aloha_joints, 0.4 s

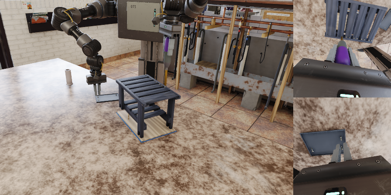R joints 86 20 -125 107 -55 -14 -51, 429 -172 43, 0 0 -100, 72 -70 0, 10. L joints 128 33 -123 103 -71 28 -69, 530 275 377, 3 -3 -100, -71 -70 0, 33. Torso joints 782. Base. Camera 1478 517 624, -85 -30 -44, -35 94 3
[2.238, 0.576, -2.146, 1.798, -1.234, 0.481, -1.205, 0.30, 1.495, 0.347, -2.188, 1.874, -0.965, -0.250, -0.896, 0.09, 0.782, 0.000, 0.000, 0.000]

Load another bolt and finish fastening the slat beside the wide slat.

[2.234, 0.578, -2.145, 1.802, -1.232, 0.478, -1.202, 0.00, 1.495, 0.347, -2.188, 1.875, -0.965, -0.251, -0.896, 0.09, 0.782, 0.000, 0.000, 0.000]
